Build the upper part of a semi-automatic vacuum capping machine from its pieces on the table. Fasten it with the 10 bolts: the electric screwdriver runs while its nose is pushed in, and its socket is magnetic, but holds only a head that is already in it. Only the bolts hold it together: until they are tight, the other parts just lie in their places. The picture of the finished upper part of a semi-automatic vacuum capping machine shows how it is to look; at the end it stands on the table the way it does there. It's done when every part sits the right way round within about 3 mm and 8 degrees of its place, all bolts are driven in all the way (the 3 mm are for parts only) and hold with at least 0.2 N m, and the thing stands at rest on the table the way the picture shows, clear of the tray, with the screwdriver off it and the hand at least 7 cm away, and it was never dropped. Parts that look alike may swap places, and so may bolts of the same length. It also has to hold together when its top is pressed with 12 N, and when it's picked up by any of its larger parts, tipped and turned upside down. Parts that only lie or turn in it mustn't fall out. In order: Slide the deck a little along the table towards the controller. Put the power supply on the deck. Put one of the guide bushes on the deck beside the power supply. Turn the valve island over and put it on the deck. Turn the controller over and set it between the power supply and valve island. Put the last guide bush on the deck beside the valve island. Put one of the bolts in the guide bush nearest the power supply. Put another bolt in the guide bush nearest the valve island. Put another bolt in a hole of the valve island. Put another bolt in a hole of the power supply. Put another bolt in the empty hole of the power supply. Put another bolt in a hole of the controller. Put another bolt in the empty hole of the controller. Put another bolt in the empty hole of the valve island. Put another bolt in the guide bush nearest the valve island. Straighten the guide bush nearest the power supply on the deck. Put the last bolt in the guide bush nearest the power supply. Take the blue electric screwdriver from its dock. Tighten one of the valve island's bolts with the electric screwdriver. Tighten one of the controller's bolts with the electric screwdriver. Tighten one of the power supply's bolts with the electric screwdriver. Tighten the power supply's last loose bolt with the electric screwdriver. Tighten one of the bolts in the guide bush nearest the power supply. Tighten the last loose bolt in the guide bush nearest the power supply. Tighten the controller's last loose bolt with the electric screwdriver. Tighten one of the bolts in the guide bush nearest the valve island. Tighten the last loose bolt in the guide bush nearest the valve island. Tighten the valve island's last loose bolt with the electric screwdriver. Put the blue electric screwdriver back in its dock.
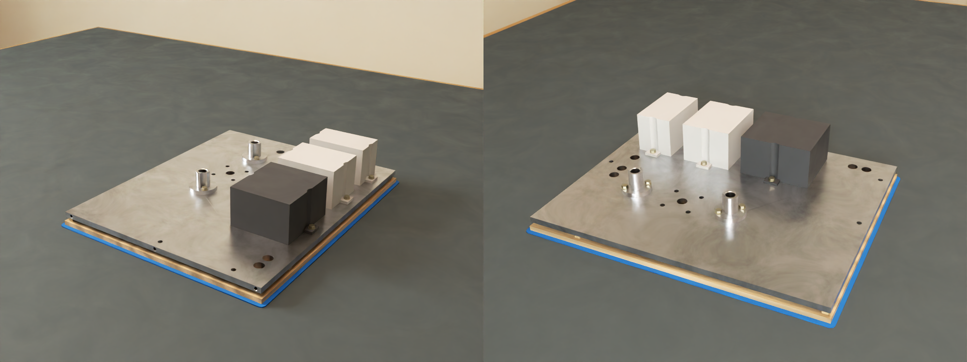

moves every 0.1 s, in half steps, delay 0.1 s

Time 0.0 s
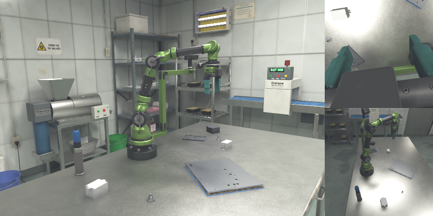C510 R563538565501600500434500425094e487496574

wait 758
R501502499
R503506497500498500500
R507520490500494500500
R514536483500488500500
R523558472500480500500
R531576463500474500500
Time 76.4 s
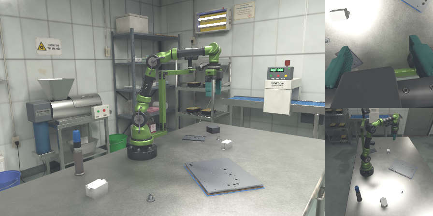C510 R565542563501600500438500422094e489496574

R537586458500470500500
R538592456500468500500
R538596456500466500500
R540596455499466499500
R540596455499468499500
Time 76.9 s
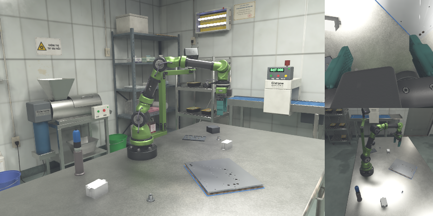C510 R574565552500600500462500408094e499500569

R540594455501468499500
R540594455501468499500
R538594453499466499500
R540594455499466499500
R538594453499468499500
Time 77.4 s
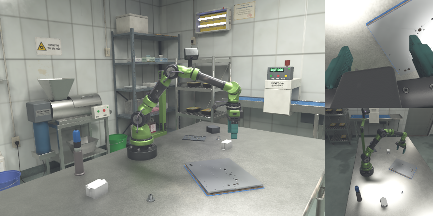C510 R585591540500600500491500400094e514510561

R535592456499470499500
R534588460499472499500
R526580469500478500500
R513568479501486499500
R504552487500492497500
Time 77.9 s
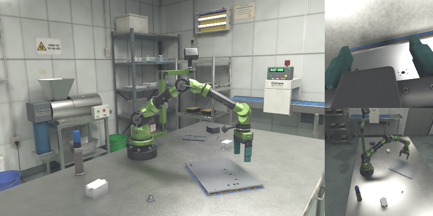C510 R593613530500600500516500401094e526526552

R501536493499496499500
R500520497
R499508499
hold
hold
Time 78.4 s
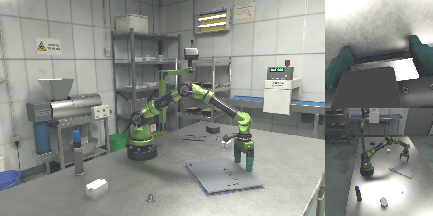C510 R593624527501600500522500402094e528530549

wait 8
R499500499
R493500499
R486500497
R482500496
R480500497500498500500
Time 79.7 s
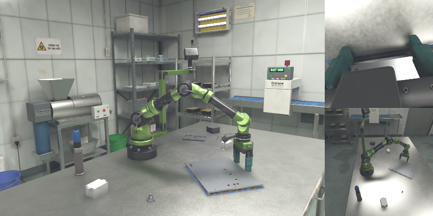C510 R592624527501600500522499402094e527529549

R473502499500496500500
R459502501500492503500
R446504503501488507500
R438504500500486508500
R435504497499486510500
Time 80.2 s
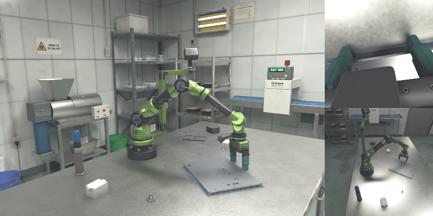C510 R589623529505600500527499404093e524524549

R435504494499488510500
R436504496499488510500
R435504494499490510500
R435504494499490510500
R434504493499490510500
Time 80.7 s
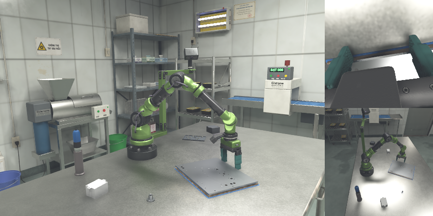C510 R579623531505600501539498408093e518518549

R434504493497490511500
R434504490497492511500
R436504490497492508500
R438504489497494508500
R445504490497498508500
